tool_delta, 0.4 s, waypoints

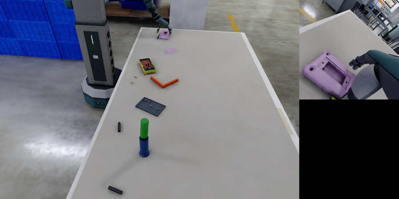R 128 755 1785, 0 100 3, 97 1 -26, 96, tips 15 -12 123, 21 106 124, 4 106 125. Base. Camera 1551, 0 66 75, 100 0 0

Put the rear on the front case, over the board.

R500501521500499500500t500500500i500500500m500500500 B499500500
